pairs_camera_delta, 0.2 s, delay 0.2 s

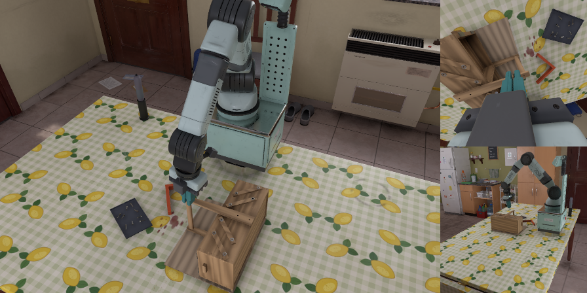R -91 150 1011, -6 69 72, -84 -43 34, 6. Camera 1735, -2 -76 -64

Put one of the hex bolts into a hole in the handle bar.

position x=+77 y=+26 z=-24 rotation rx=+11.6 ry=+3.7 rz=-11.1 grip=-6
